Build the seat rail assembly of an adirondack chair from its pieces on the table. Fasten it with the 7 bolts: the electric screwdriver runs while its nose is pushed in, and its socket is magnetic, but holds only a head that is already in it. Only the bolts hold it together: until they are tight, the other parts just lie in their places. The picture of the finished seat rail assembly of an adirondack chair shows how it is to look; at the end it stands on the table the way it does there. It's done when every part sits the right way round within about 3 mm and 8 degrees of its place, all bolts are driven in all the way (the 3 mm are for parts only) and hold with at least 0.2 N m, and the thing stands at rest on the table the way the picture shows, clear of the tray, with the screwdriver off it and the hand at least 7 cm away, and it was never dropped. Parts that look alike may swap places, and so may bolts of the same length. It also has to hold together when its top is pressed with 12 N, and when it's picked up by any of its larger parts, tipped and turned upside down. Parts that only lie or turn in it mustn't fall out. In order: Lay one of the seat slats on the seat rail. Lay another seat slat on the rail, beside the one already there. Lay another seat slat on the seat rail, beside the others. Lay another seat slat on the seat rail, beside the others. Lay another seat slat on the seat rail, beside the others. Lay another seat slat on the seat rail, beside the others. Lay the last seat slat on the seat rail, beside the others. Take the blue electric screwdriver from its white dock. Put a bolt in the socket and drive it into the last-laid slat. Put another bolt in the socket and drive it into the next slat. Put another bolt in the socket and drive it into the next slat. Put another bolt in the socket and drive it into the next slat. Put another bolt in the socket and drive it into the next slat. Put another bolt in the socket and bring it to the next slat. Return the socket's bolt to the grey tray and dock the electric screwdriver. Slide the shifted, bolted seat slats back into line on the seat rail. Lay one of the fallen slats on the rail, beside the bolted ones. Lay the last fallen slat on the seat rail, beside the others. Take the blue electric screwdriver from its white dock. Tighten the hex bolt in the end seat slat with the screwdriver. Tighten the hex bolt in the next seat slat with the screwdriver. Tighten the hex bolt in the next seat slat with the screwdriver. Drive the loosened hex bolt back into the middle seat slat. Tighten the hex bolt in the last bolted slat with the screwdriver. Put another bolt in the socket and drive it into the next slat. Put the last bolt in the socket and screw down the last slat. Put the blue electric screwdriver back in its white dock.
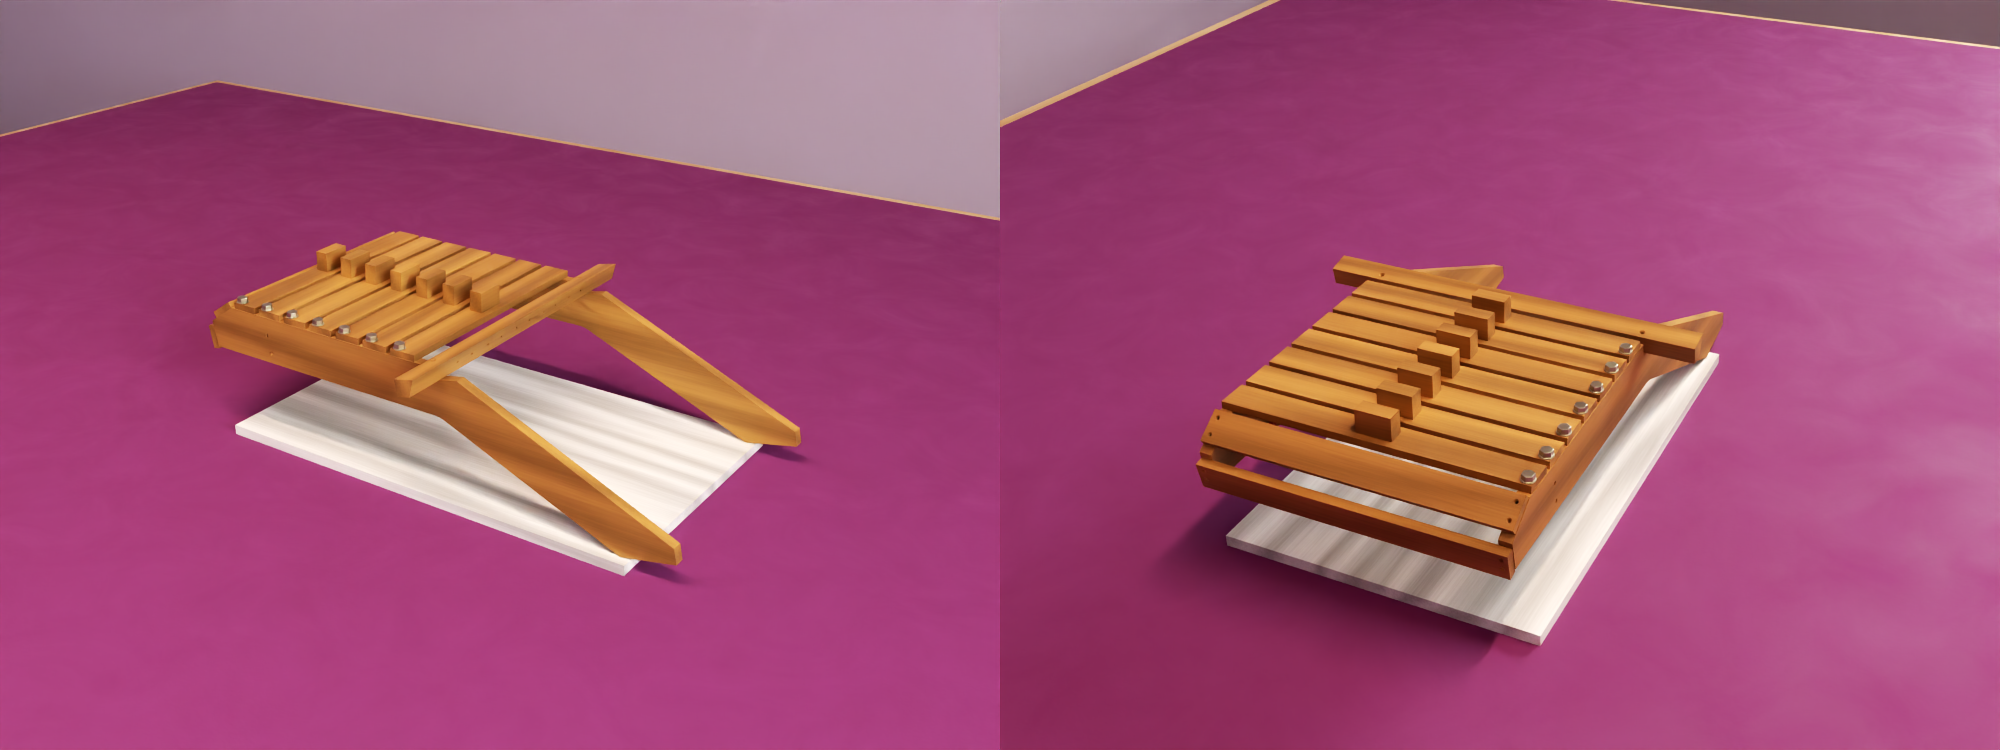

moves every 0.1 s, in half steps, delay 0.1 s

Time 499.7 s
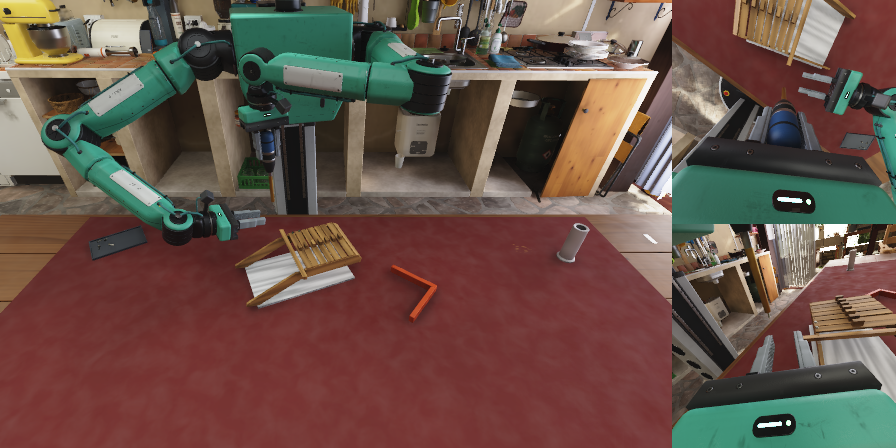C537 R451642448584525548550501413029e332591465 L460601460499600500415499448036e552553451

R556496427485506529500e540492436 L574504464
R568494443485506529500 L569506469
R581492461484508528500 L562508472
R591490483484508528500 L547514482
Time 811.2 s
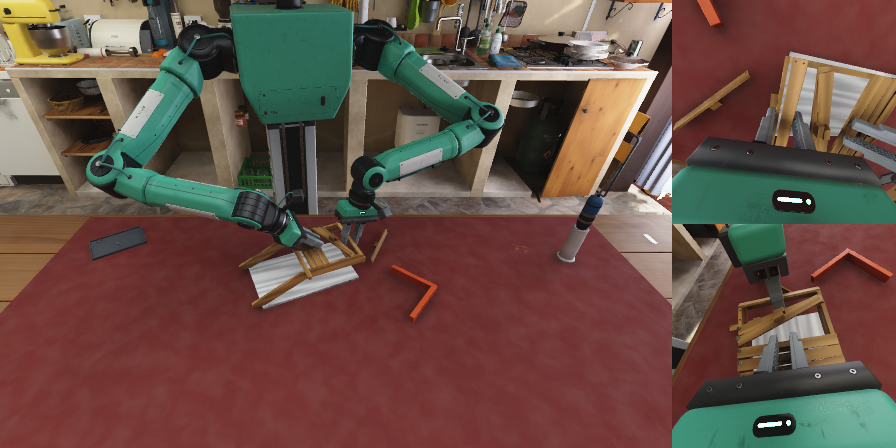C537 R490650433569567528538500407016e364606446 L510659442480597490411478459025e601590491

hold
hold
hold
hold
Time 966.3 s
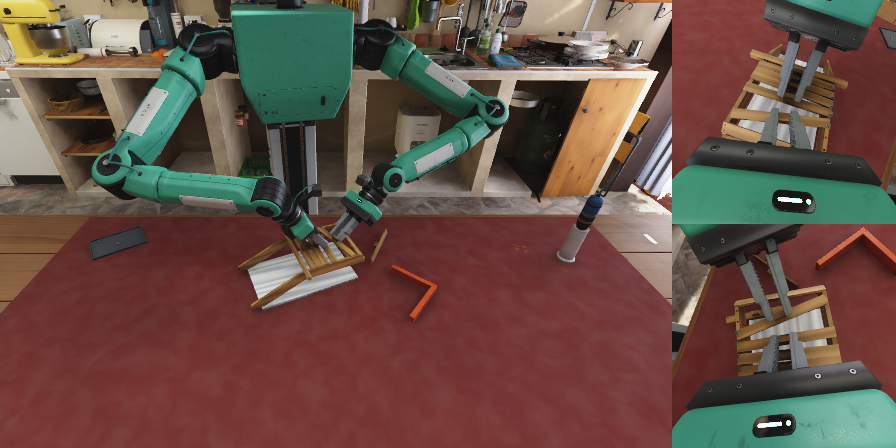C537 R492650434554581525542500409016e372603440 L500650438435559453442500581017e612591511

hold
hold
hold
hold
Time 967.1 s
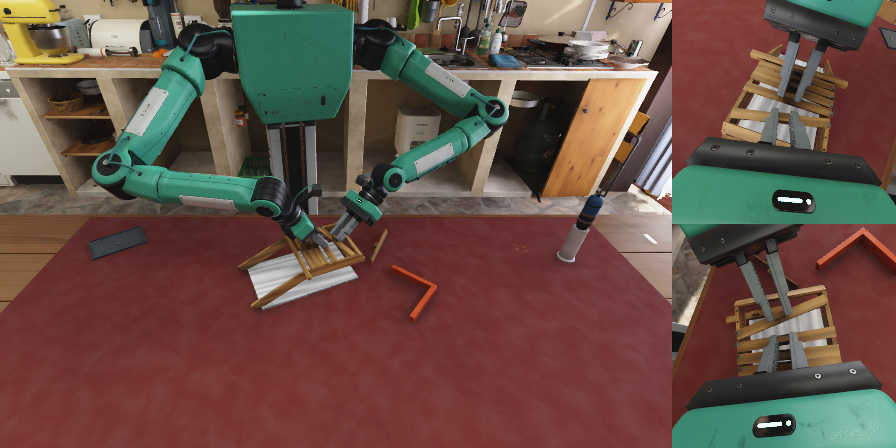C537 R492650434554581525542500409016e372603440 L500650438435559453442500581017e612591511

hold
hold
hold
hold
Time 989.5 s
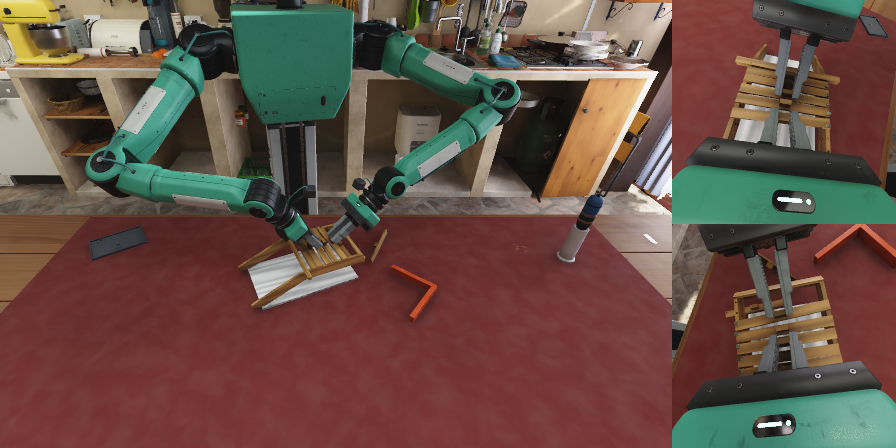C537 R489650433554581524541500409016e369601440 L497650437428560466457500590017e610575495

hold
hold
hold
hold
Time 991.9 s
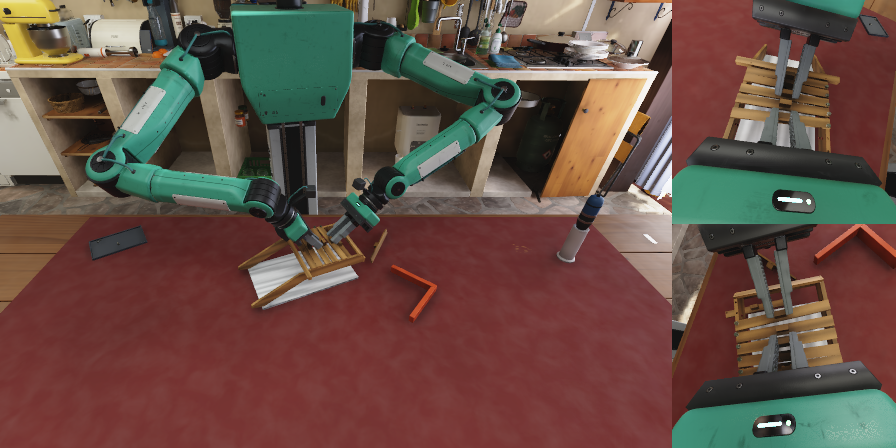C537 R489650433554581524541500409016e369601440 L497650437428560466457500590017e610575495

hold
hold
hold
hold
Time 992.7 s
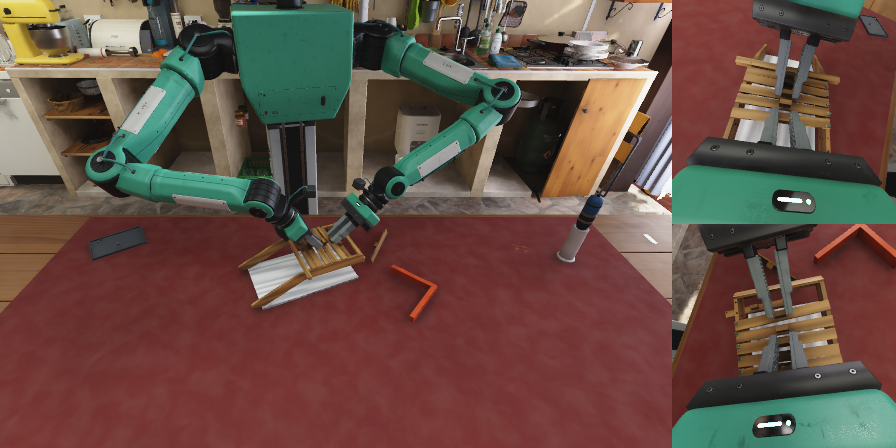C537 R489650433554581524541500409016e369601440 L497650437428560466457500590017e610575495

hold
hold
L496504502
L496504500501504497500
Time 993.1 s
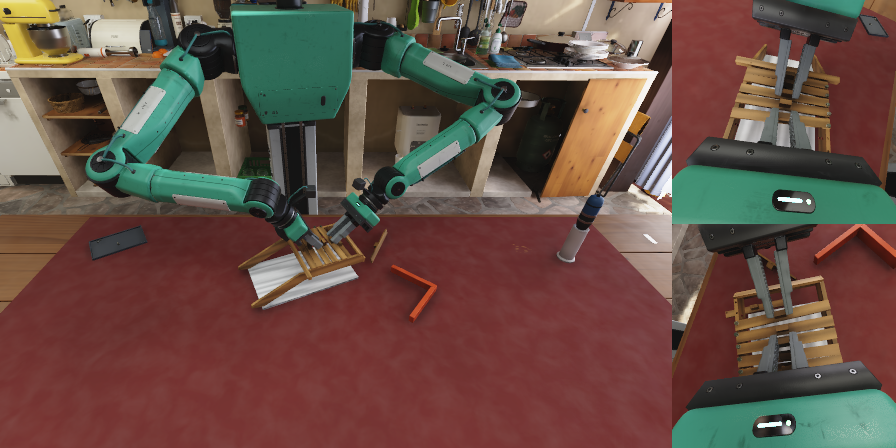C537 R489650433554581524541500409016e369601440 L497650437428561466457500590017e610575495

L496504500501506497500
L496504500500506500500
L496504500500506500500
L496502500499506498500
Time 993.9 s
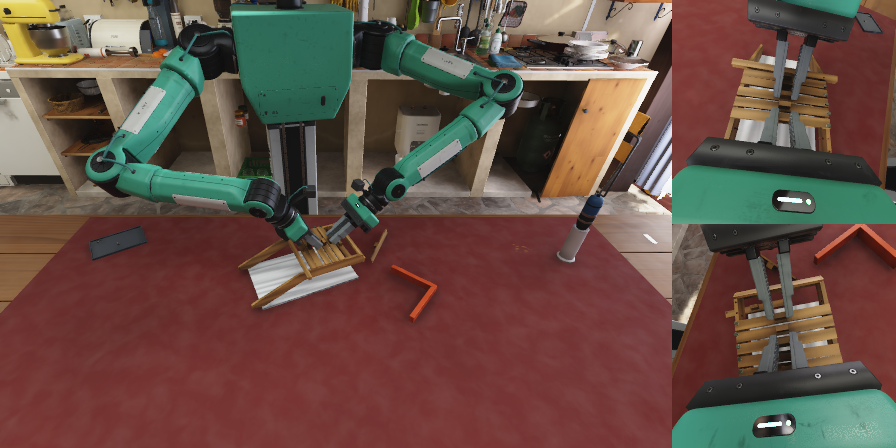C537 R489650433554581524541500409016e369601440 L496650436427561469461500592017e608568489

hold
hold
hold
L497502499500502500500
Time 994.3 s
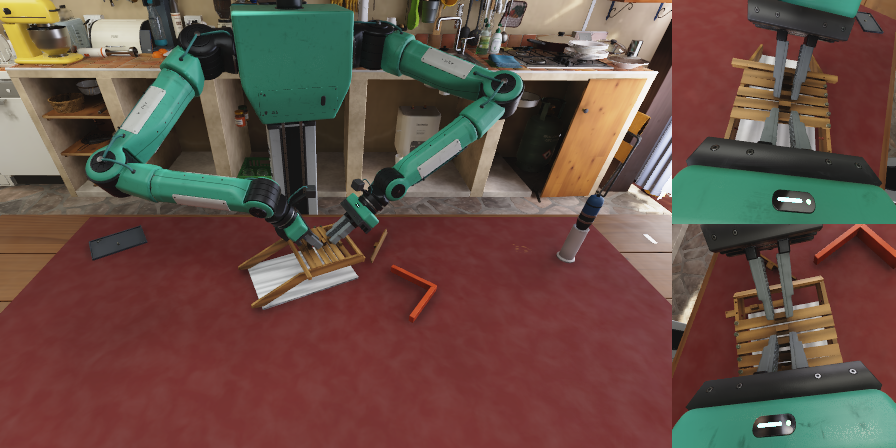C537 R489650433554581524541500409016e369601440 L496650436427561469461500592017e608569489

hold
hold
L498502501
hold
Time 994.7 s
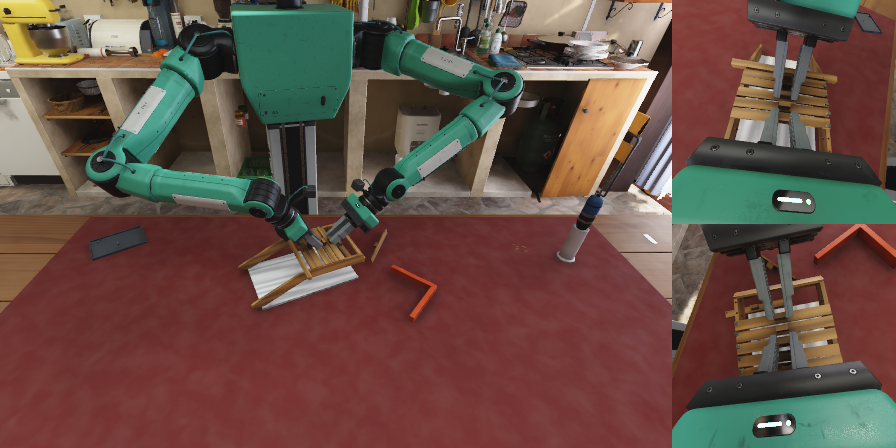C537 R489650433554581524541500409016e369601440 L496650436427561469461500592017e607568488

hold
hold
hold
hold
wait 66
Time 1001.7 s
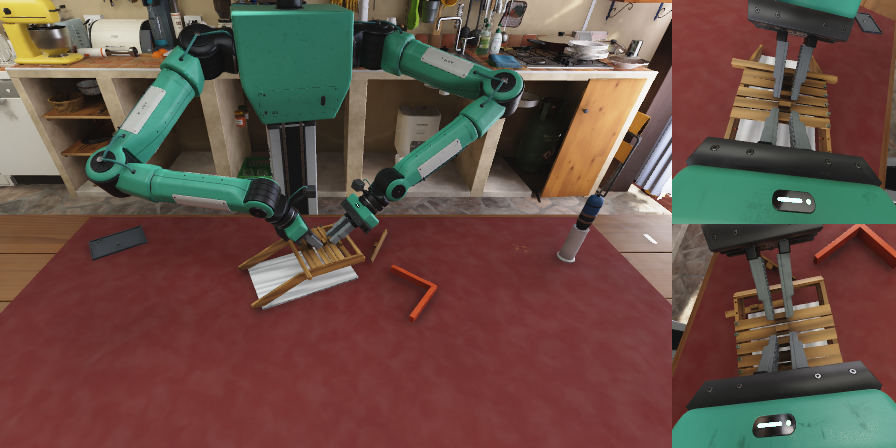C537 R489651433554581524541500409016e369601440 L496650436427561469461500592017e607568488

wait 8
R498512505
R497508504
R497504504 L498500501
R497500504 L498498501
hold
hold
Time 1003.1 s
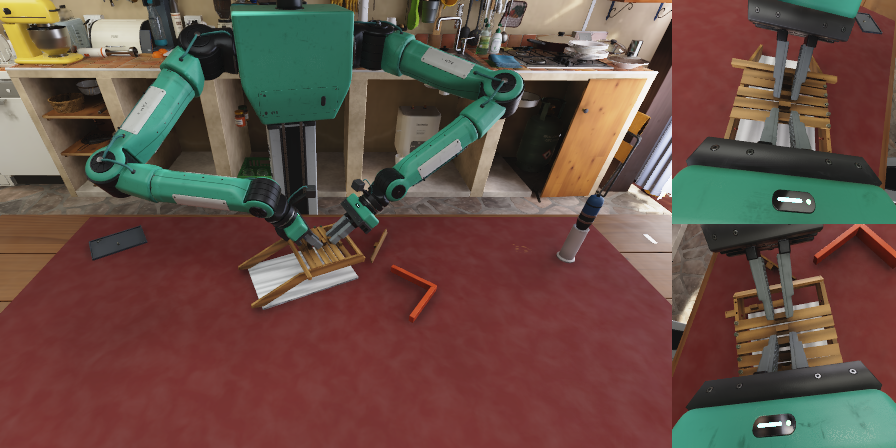C537 R489650433554581524541500409016e368601440 L496650436427561469461500592017e608568489

hold
hold
hold
hold
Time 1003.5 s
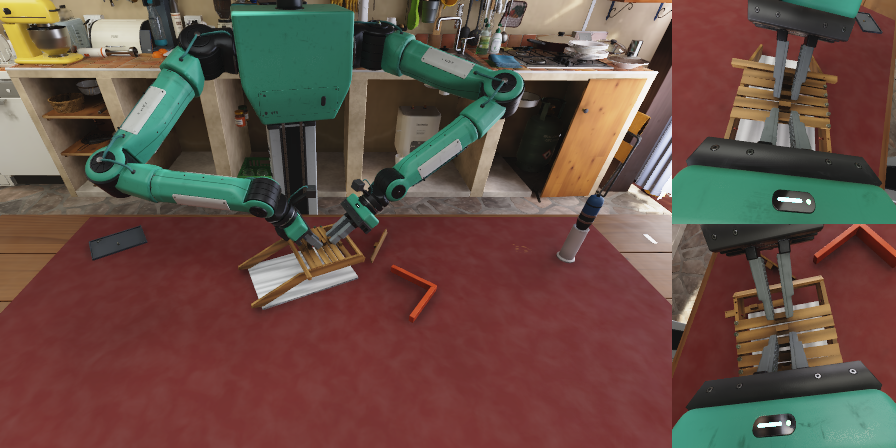C537 R489650433554581524541500409016e368601440 L496650436427561470461500592017e607568488

hold
hold
hold
R499500503500498500514 L499498503499500498515
L499498503499500498513
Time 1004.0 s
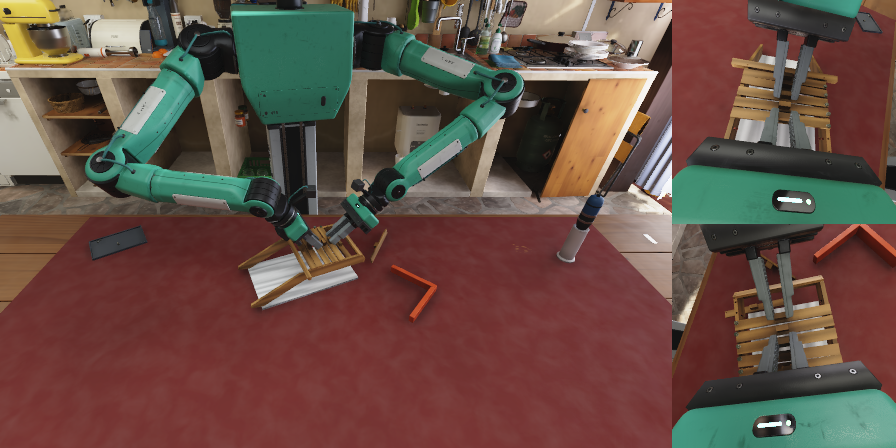C537 R489650433554581524541500409016e368601440 L496650436427561470461500592019e608568489

L497498504
R499500503501500502500
hold
hold
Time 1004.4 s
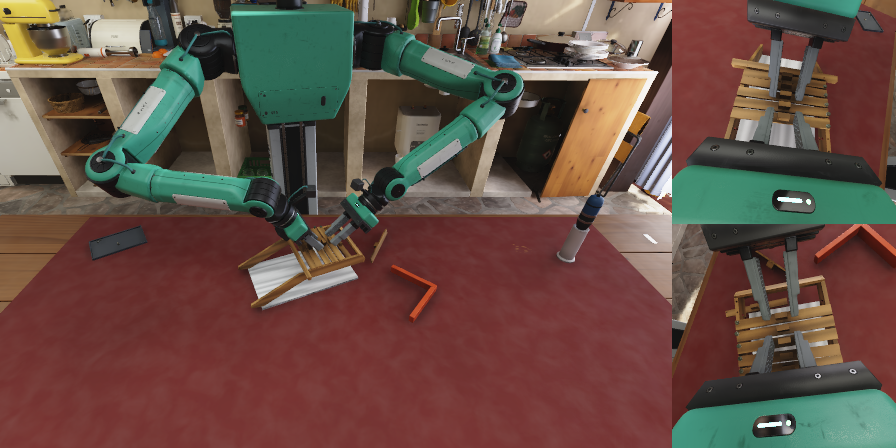C537 R488650433553581524541500409031e369601440 L496650436427561469461500592030e608568489

hold
R499498503
R499494503 L499496503
R498486501 L499492503
R492474497500500500504 L501486502500500500505
R481462493 L504476505
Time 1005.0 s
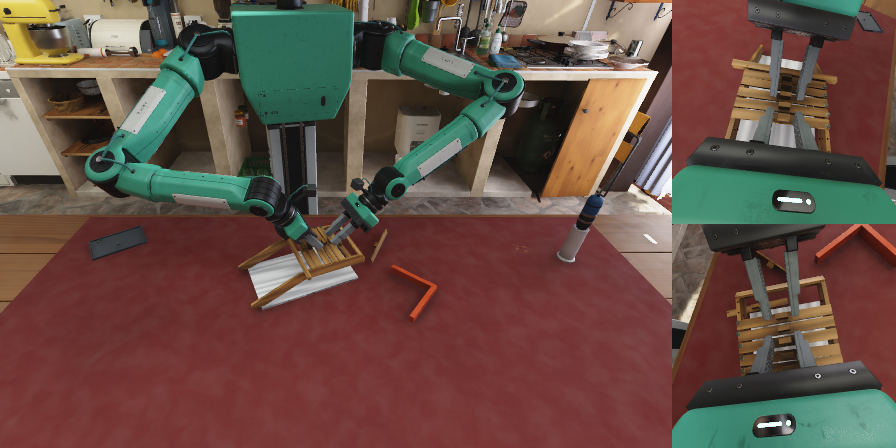C537 R488649433553581524541500409030e368600439 L496649436427561469461500592031e608567489

R469454486 L508466507
R456450481 L511458508
R454454482 L511458508
R464462484 L506462508
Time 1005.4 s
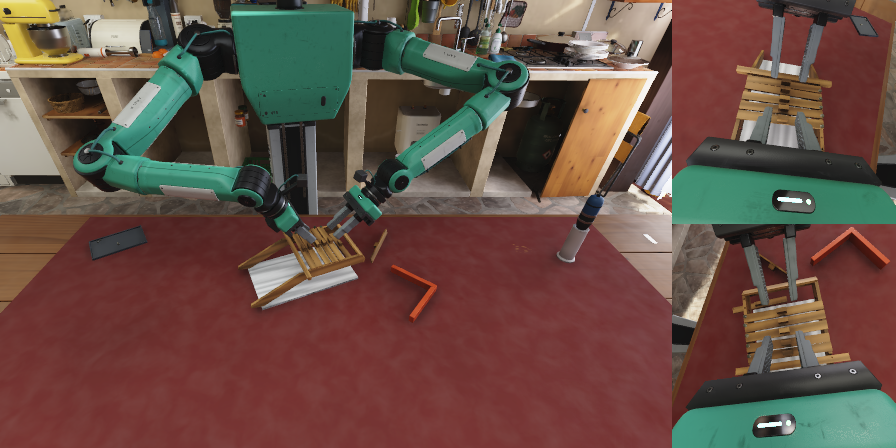C537 R481639430553581524541500409034e361594440 L499641437427561469461500592035e610559490

R480478492 L503476507500502500503
R492490497500500500503
L499496503500500500495
R499498503500500500495
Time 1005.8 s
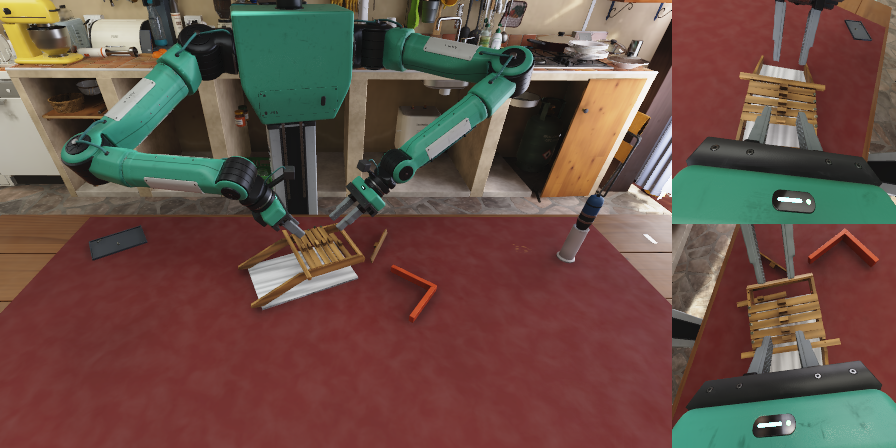C537 R477635428553581524541500409037e359592440 L500637438427561470462500592034e610554490

hold
hold
hold
hold
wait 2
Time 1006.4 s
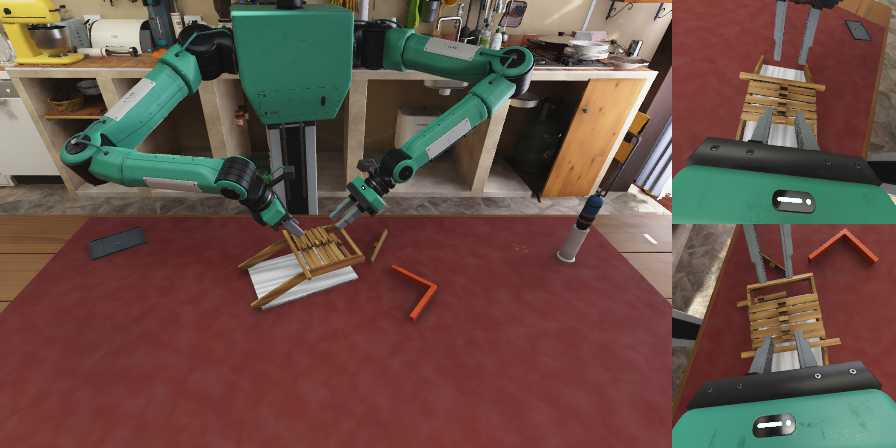C537 R477635428553581524541500409032e359592440 L500637438427561470462500592032e610555490

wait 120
Le501508502
Le506526513
Le511542523
Le512554530
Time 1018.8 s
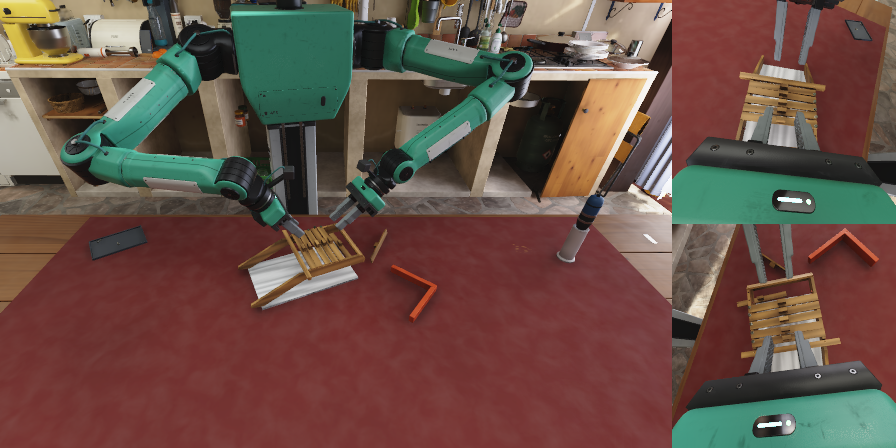C537 R477635428553581524541500409032e359591440 L500637438427561470462500592032e612560493

Le511562532
Le508562534
Le504562536
Le501562535
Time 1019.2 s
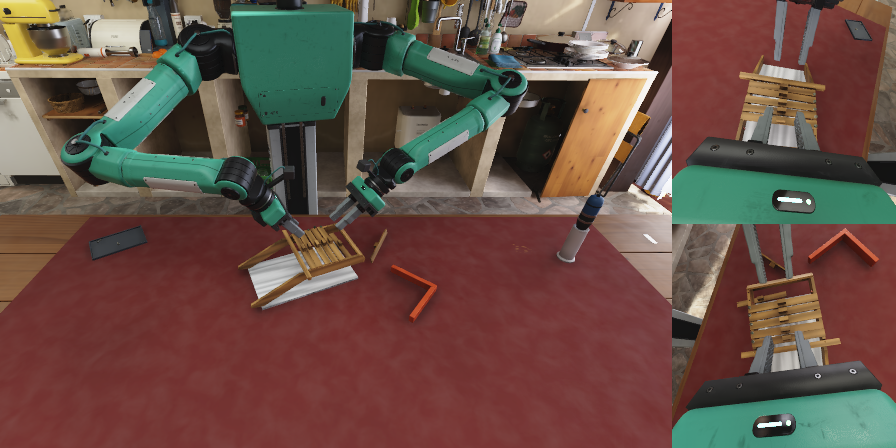C537 R477635428553581524541500409032e359591440 L500637438427562470462500592032e614573501

Le499564534
Le496564533
Le491564533
Le487562533
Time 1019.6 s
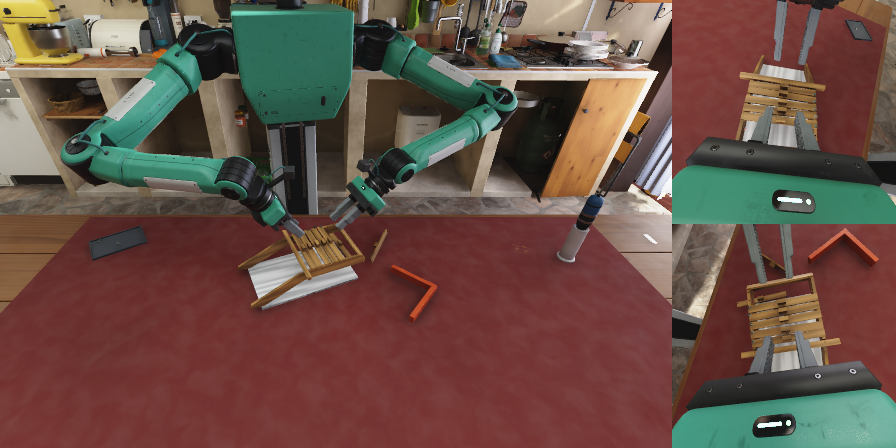C537 R477635428553581524541500409032e359592440 L500637438427562470462500592032e613586508

Le484560532
Le488544521
hold
hold
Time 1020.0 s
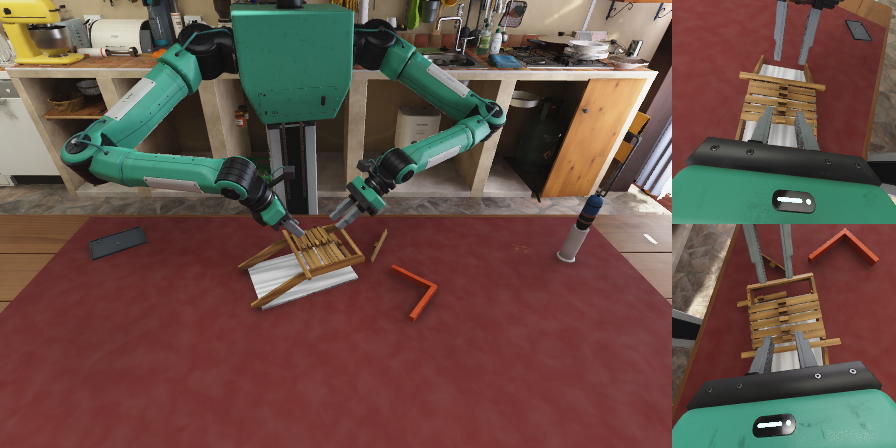C537 R477635428553581524541500409032e359592440 L500637438427561470462500592032e611595513

hold
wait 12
R496498502 L501500502
R487496502499500503500 L504502505497502495500
R476492501496500506500 L511506510497506488500
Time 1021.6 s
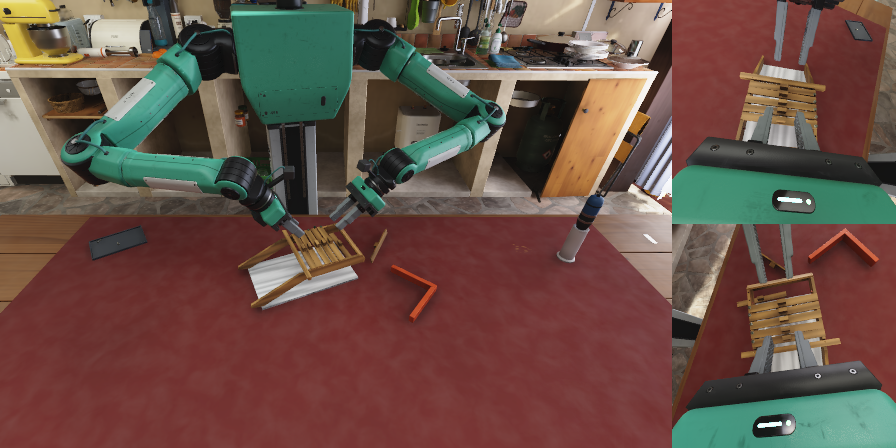C537 R476635428553581524541500409032e358591441 L500637438427562470462500592032e612594513

R461486501494500514500 L521512516496512478500
R445482500490500520500 L533520522495518467500
R428474497488500526500 L543526528494524456500
R412472493488500530500 L549532532494528452500
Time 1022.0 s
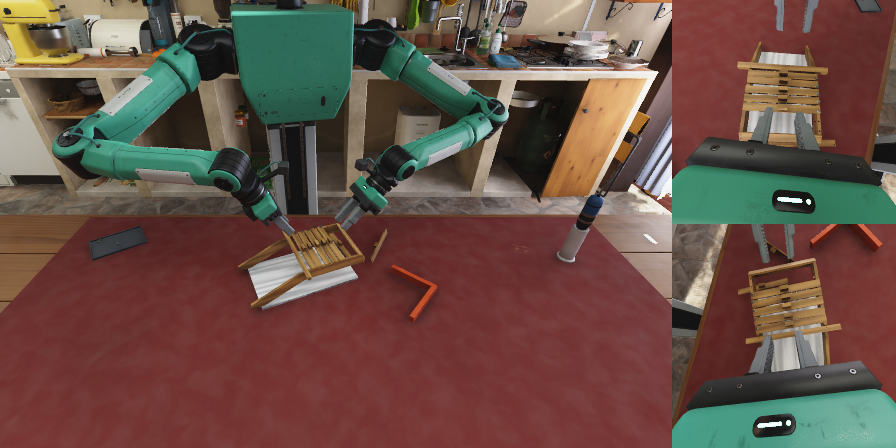C537 R467632427543588520541500409032e352585441 L506641441437574474472510596032e613590512

R406474494487500533500 L553532532496532451500
R404476495485500534500 L557528530501534451500
R404474500485500534500e466452512 L559524531503538450500
R408472502487500533500 L559522531505538451500
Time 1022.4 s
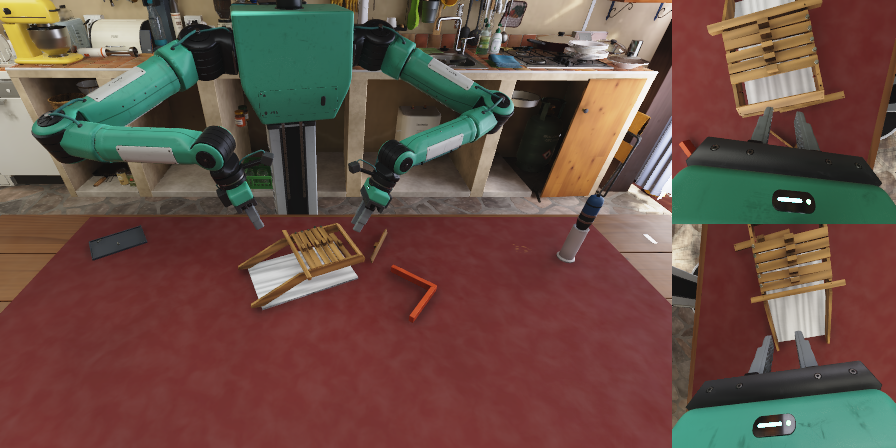C537 R447627426521597510541500409032e344575444 L517648447463591484501517599032e614584507

R419474502489500528500 L558524532507538454500
R433478499491500522500 L551528533510534460500
R453486498493500517500 L540532527509528467500
R471492500496498511500 L528536522508522476500
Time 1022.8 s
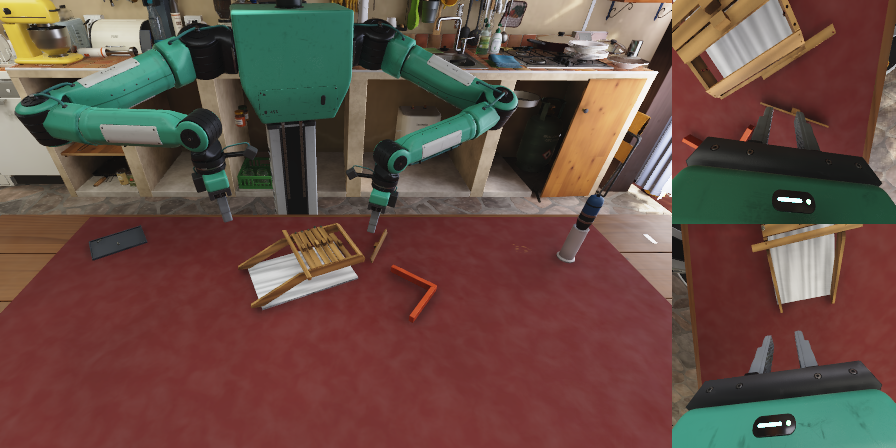C537 R431622426503600502541500409032e339569447 L529654454490599495530508595032e612581503

R487496500 L514538515506514484500
R496496502499500503500 L507536510503506492500
R501498502 L502528508
L500518504
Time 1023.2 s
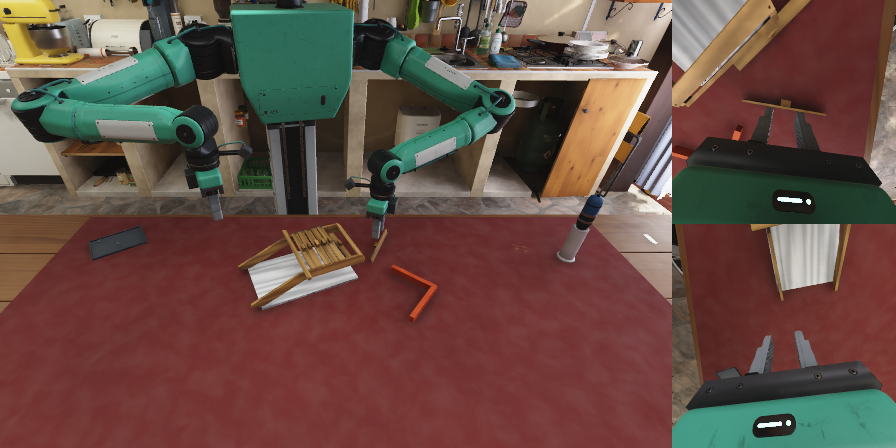C537 R429622425500600501541501409032e339569447 L532662456500600499539501592032e610584501

L499506503500500500500
hold
hold
hold
hold
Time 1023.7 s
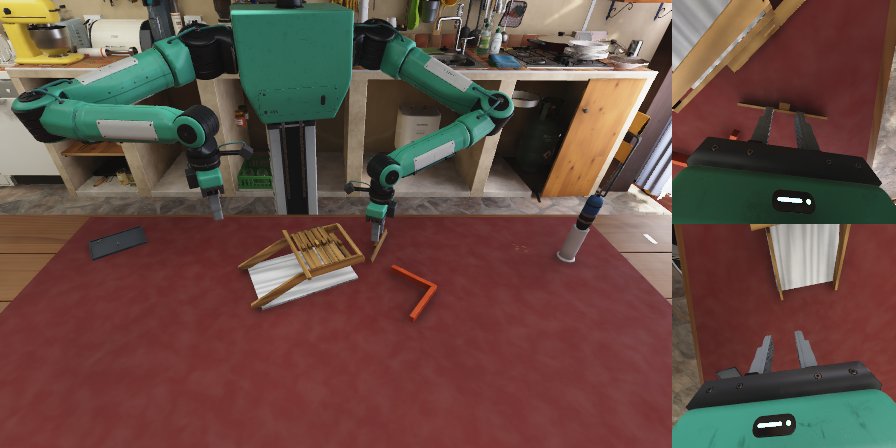C537 R429622425500600501541501409032e339569447 L531663456500600499539501592032e610585501

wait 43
L499500503
L497506504
L493512503
L489522505e490508489
L488530508
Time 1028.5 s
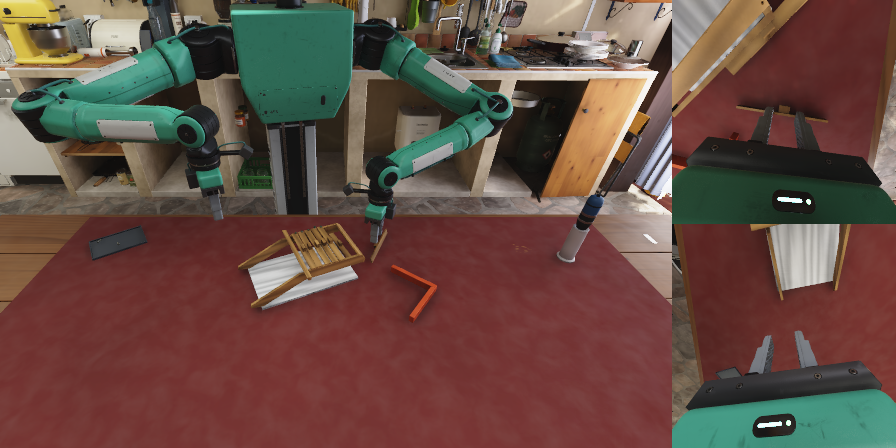C537 R429622425500600501541501409032e339569447 L530666457500600499539501592032e609586500

L494526505
L503516501
L511506499
L515502499
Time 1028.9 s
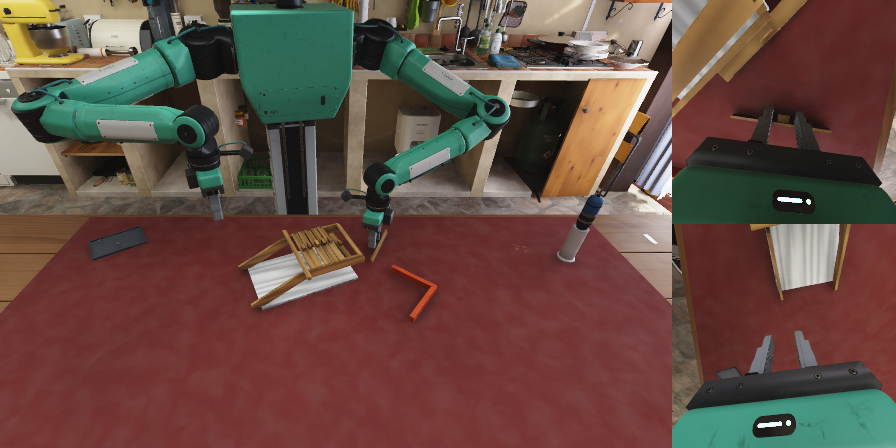C537 R429622425500600501541501409032e339569447 L530670457500600500539500592032e608587500

L516500497
L517498494
L517498494
L517496494
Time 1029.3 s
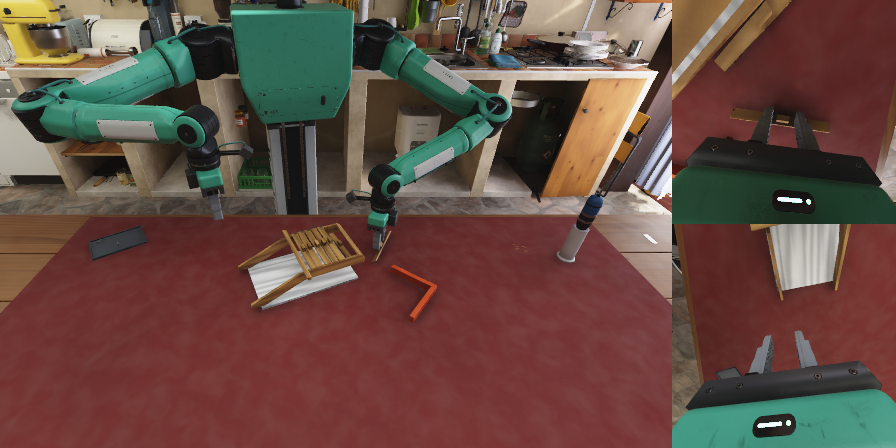C537 R429622425500600501541501409032e339569447 L534670456500600499539501592032e610586502

L513498496
L510498497
hold
L501498502
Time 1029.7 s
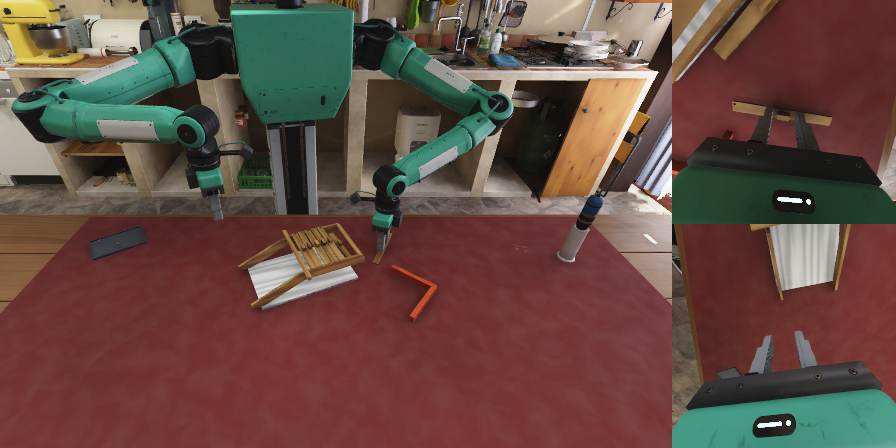C537 R429622425500600501541501409032e339569447 L536670455500600499539501592032e611585502

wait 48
L501496502
L502480499500498500500
L501468497500490500500
L501470497500472500500
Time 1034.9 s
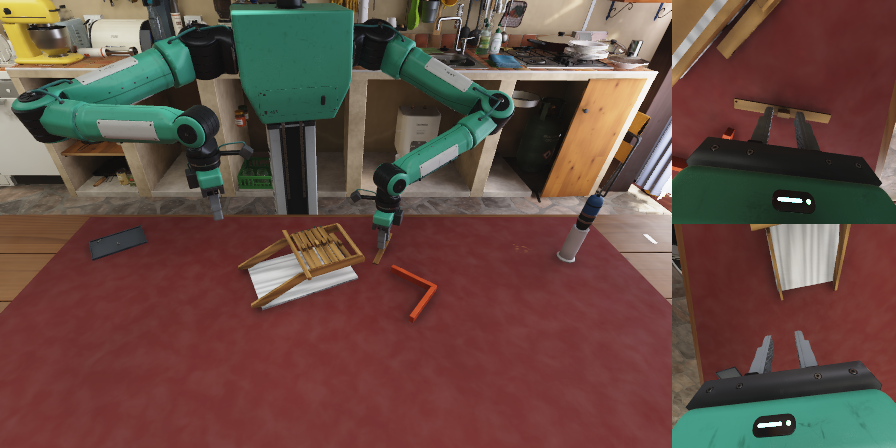C537 R429622425500600501541501409032e339569447 L536667454500600499537501593032e611584503

L502480499500452500500
L501490502500440500500
L502496504500438500500
L502498504500436500500
